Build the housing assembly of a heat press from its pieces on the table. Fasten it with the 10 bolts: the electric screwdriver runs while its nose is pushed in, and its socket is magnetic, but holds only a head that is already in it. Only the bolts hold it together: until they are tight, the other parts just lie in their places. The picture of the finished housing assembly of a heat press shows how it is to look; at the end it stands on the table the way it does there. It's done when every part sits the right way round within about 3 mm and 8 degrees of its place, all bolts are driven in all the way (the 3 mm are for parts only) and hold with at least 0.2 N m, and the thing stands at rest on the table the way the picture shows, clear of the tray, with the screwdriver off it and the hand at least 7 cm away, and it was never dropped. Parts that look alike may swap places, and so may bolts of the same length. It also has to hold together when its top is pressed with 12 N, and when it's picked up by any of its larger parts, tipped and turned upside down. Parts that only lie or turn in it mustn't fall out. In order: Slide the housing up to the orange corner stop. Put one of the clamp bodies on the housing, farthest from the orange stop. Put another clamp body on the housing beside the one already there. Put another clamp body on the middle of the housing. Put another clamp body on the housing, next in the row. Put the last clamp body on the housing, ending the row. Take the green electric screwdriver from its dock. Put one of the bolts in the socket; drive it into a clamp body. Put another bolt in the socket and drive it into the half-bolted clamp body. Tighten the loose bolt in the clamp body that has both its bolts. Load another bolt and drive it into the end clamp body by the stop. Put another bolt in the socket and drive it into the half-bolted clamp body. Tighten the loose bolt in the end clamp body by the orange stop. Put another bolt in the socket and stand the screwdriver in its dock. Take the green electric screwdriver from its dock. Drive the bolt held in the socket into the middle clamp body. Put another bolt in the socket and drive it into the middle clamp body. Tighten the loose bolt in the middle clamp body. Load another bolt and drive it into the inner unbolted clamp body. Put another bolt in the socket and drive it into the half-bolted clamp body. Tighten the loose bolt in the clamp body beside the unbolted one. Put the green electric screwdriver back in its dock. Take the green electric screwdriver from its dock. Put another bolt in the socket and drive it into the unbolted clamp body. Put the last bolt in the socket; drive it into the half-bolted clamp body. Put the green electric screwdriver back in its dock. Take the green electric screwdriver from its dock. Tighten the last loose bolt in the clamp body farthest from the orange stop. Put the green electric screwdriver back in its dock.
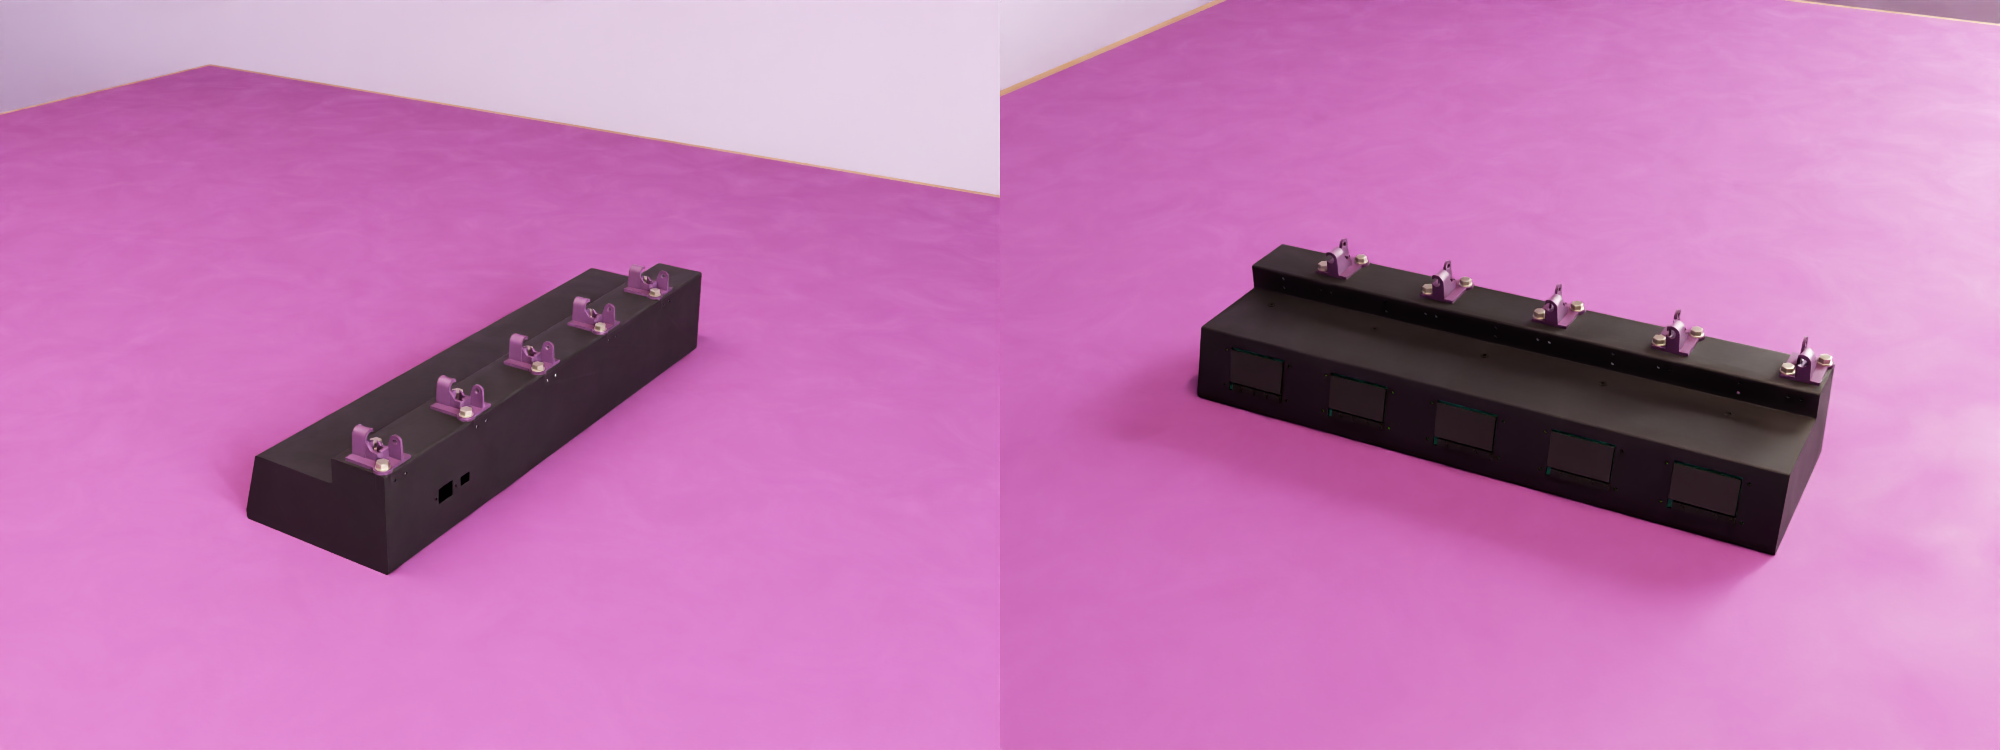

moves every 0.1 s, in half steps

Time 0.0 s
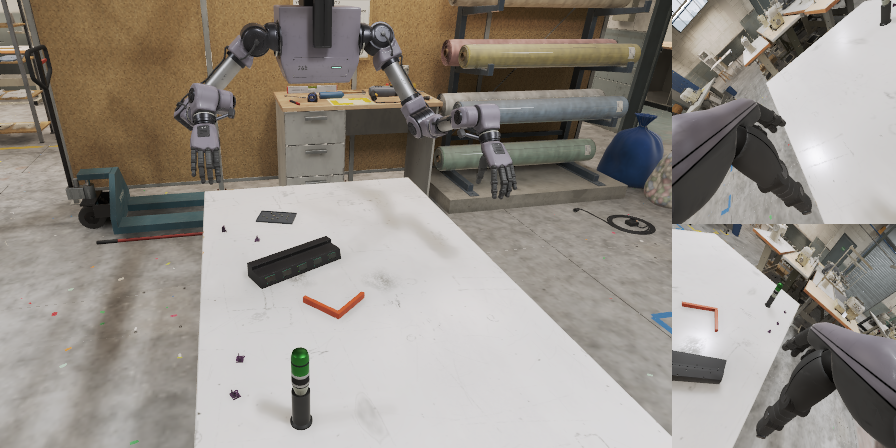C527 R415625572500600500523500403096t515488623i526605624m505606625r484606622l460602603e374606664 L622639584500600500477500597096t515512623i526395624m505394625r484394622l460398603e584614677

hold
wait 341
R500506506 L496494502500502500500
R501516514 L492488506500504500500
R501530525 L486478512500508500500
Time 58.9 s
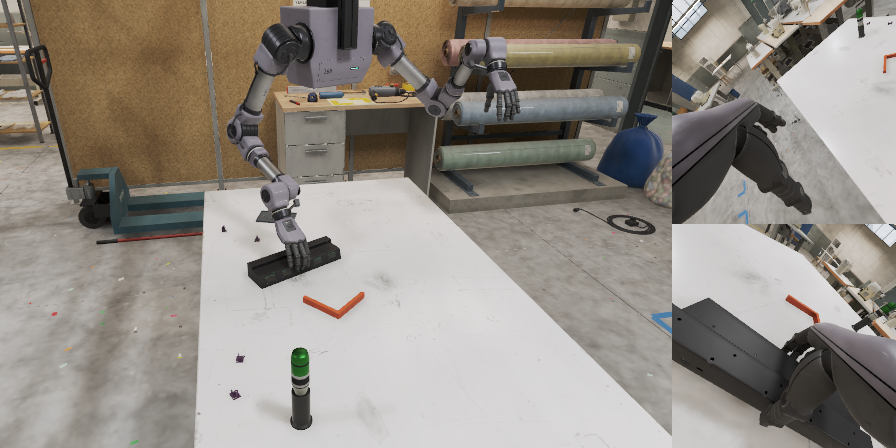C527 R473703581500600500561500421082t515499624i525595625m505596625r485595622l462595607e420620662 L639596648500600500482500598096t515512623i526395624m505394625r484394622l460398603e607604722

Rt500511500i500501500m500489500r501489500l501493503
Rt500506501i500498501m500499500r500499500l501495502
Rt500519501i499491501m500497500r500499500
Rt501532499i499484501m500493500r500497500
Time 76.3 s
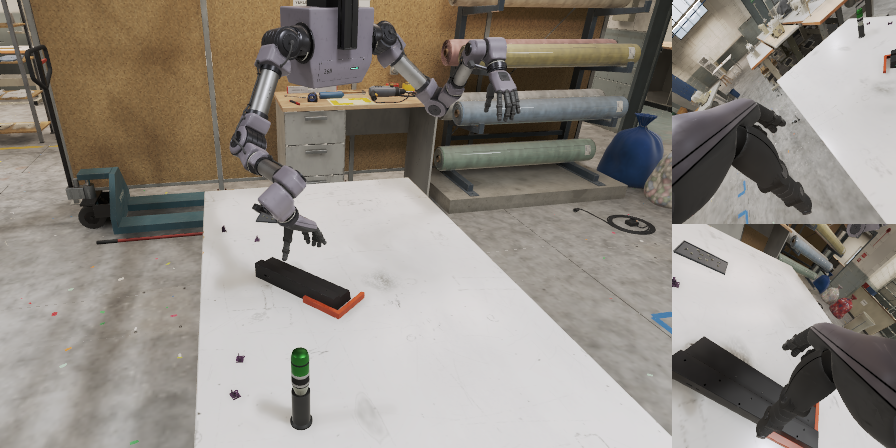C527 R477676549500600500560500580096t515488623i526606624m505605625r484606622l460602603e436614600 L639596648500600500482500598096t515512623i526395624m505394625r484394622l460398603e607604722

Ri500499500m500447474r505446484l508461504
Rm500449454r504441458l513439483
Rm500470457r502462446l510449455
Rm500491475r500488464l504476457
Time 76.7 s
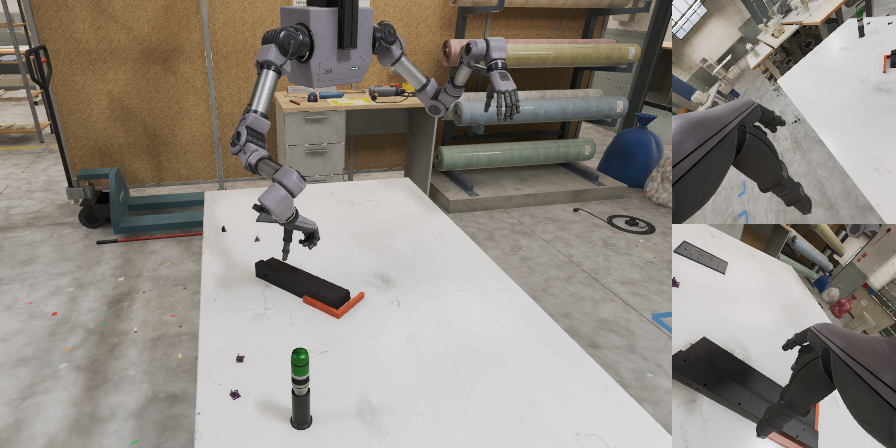C527 R477676549500600500560500580072t515488623i526605624m505545583r489541583l473540587e436614600 L639596648500600500482500598096t515512623i526395624m505394625r484394622l460398603e607604722

Rr500498484l500498476
Rr500500495l500500493
Rl500500495
Rr500500499
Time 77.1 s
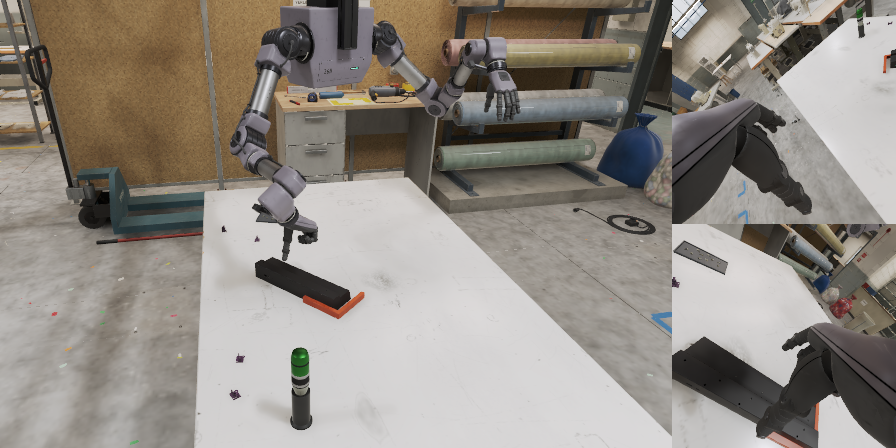C527 R477676549500600500560500580071t515488623i526605624m505544575r489540566l473537562e436614600 L639596648500600500482500598096t515512623i526395624m505394625r484394622l460398603e607604722

hold
hold
R500500500500502503500t500503501i499492501
R500500500500506506500t500506501i499489501
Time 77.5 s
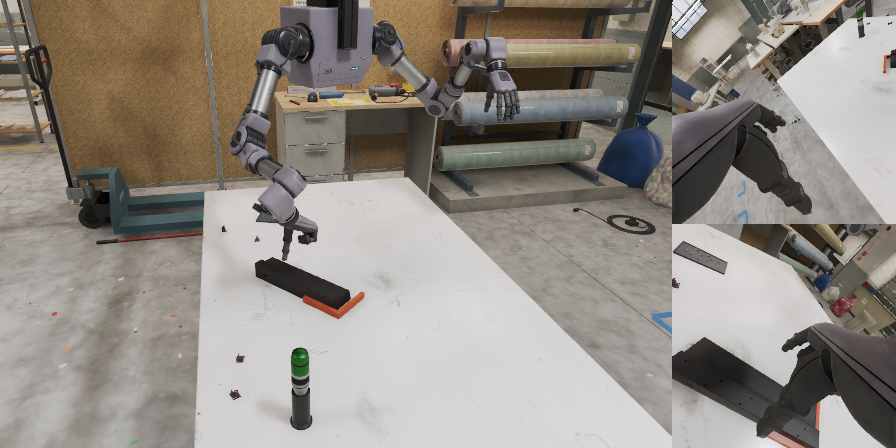C527 R477676550498600500561501579067t515489623i525600625m505544575r489540566l473537559e436614600 L639596648500600500482500598096t515512623i526395624m505394625r484394622l460398603e607604722

R499502499502510510500t500509501i499487501
R497502500504516514500t500511500i499489500
R497502500505522518500t500511500i499489500
R496502499507526522500t500511500i499489500
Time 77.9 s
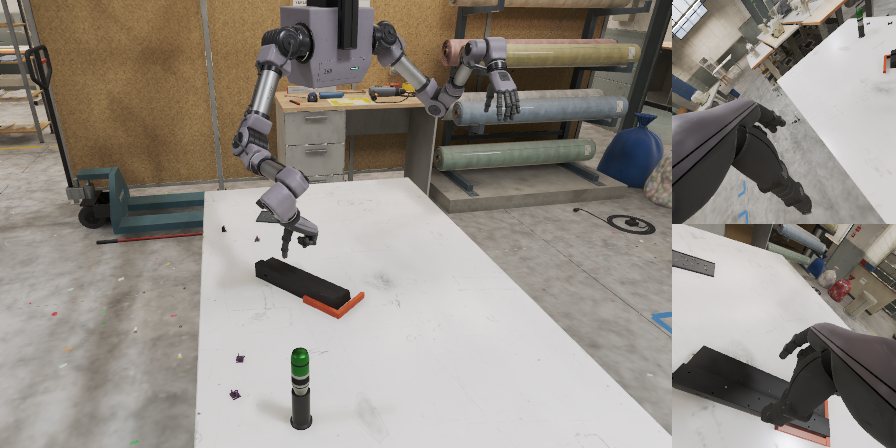C527 R476677550487599504571506570047t515503624i524585625m505544575r489540566l473537559e437614600 L639596648500600500482500598096t515512623i526395624m505394625r484394622l460398603e607604722

R499502499505528524500t500511500i499490500
R499502499505528524500t500511500i499489500
R497504500505530524500t500511500i499489500
R496504499505530524500t500510500i499489500
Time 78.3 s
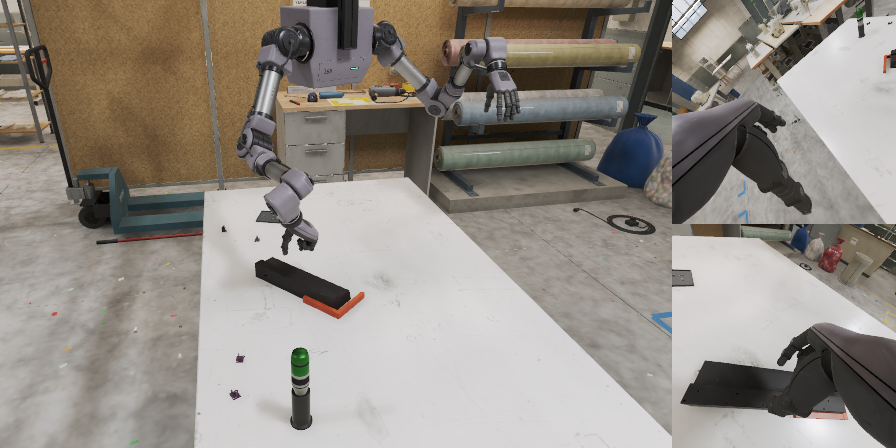C527 R475677550471595514583517554026t515516624i523571626m505544575r489540566l473537559e441615600 L639596648500600500482500598096t515512623i526395624m505394625r484394622l460398603e607604722

R497502500504528522500t500508500i499489500
R500502500503528521500t500508500i500495500
R500502500503530521500t500509500i500495500
R497502500503530521500t500511500i500496500
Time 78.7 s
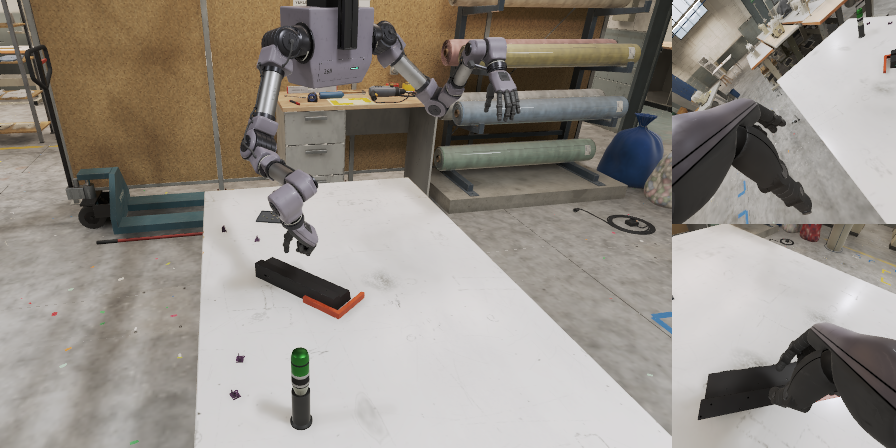C527 R474678550460589524589530535012t515526624i522563626m505544575r489540566l473537559e443616601 L639596648500600500482500598096t515512623i526395624m505394625r484394622l460398603e607604722

R497502500501530523500t500503499i499494498m500500499
R499502501501530523500t501516495i498481493m500500497r500500498l500501498
R500504500503530521500t503528488i498470485r500500497l500500497
R499504499501530520500t504536482i497467479m500500497r500500497
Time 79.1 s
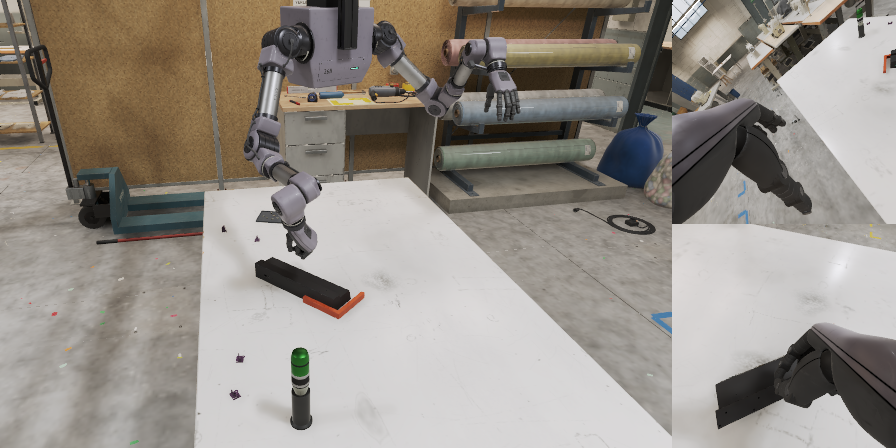C527 R473678551453581535588544515000t514539621i520547621m505544572r489540564l473538557e446617601 L639596648500600500482500598096t515512623i526395624m505394625r484394622l460398603e607604722

R499504499500532521500t504528486i498477484m500500497r500500497l500500498
R499502501498530520500t505523489i498482488m500500497r500500497l500500498
R499502501498530520500t504490505i502517507m500500504r500500503l500500503
R497502500500530518500t502483508
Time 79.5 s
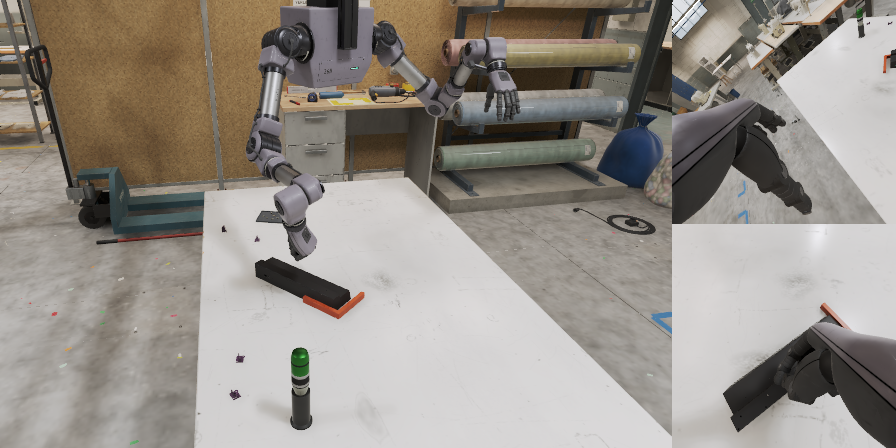C527 R473678551451574546582557495000t511547619i520543619m505544572r489540563l473537557e447617601 L639596648500600500482500598096t515512623i526395624m505394625r484394622l460398603e607604722

R499502499500532518500m500500504r500500504
R497502497497532519500t503487504
R499502499497532519500t503495501
R499502499497532519500
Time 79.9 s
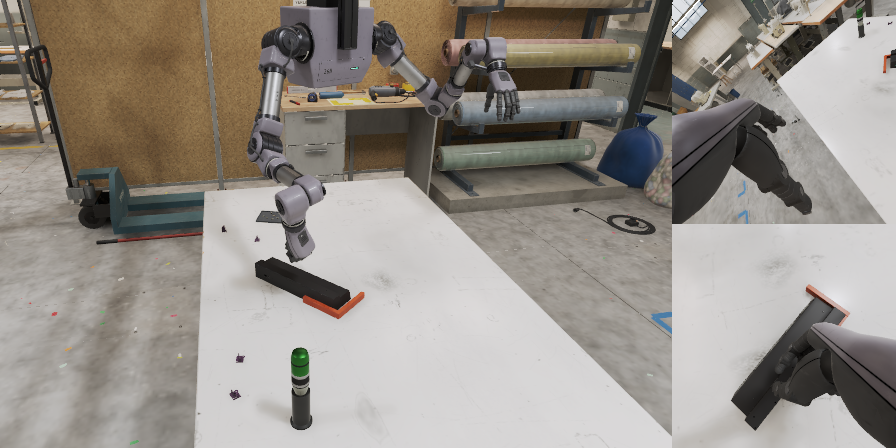C527 R472678551454568557569568475003t514533624i522560626m505544574r489540566l473538559e448618602 L639596648500600500482500598096t515512623i526395624m505394625r484394622l460398603e607604722

R499502499497532519500
R499502499495532517500
R499502499495532517500
R499502499494532516500
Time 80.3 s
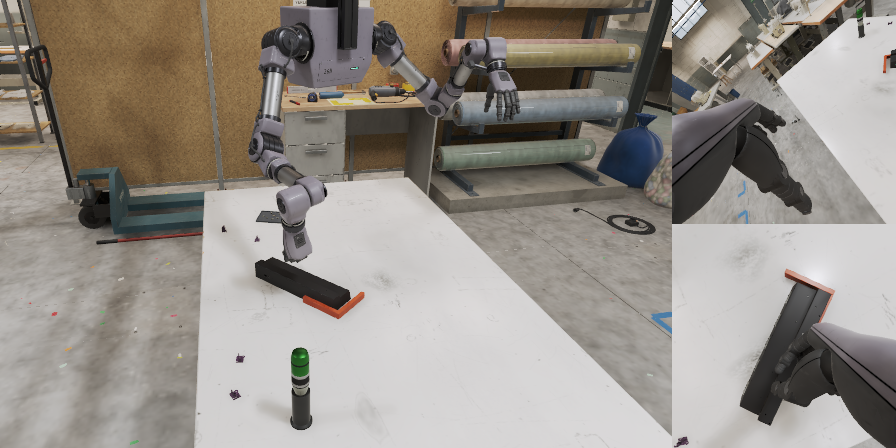C527 R472679551460564565551575458004t515533624i522560626m505544574r489540566l473538559e449618603 L639596648500600500482500598096t515512623i526395624m505394625r484394622l460398603e607604722

R499502499494532516500
R496502499494532516500
R497502497494532516500
R497502497492532517500
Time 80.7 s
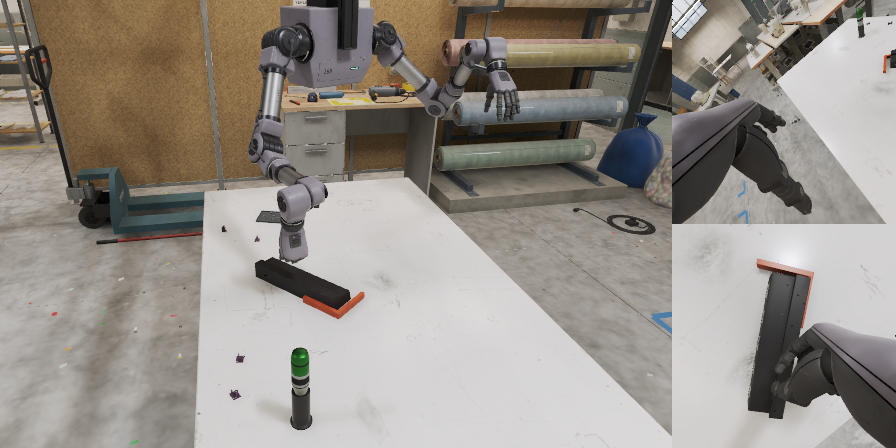C527 R472679551469563571530577444004t515533624i522560626m505544574r489540566l473538559e449619604 L639596648500600500482500598096t515512623i526395624m505394625r484394622l460398603e607604722

R499500499491532516500
R499500499491532513500
R497502497491532513500
R497502497491534513500
